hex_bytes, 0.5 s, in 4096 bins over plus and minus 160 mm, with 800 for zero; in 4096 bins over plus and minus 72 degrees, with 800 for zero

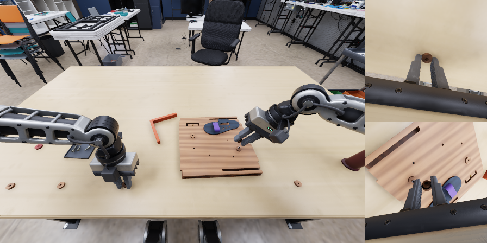R 202 372 260, -43 90 8, -86 -43 28, 19. L -187 442 138, 0 97 -26, 100 0 0, 19. Base. Head 0 47. Camera 1216, 0 73 68, 100 0 0

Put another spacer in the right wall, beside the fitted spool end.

6E48D5823799A3CADCE62800800800800800800E11800800800800800
